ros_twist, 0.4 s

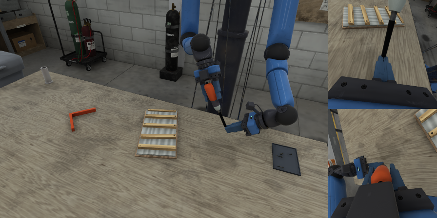R 498 54 211, 35 44 -82, 1 -88 -47, 39. L 499 142 77, 0 -81 -59, -100 -1 1, 0. Base. Camera 1239 183 665, -74 -35 -58, -43 90 1

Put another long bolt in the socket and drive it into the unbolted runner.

right_twist: {linear: {x: 0.000, y: 0.000, z: 0.000}, angular: {x: 0.00, y: 0.00, z: 0.00}}
right_gripper: {position: 0.001}
left_twist: {linear: {x: 0.000, y: 0.000, z: -0.002}, angular: {x: -0.01, y: 0.01, z: 0.00}}
left_gripper: {position: 0.015}
cmd_vel: {linear: {x: 0.000, y: 0.000}, angular: {z: 0.000}}
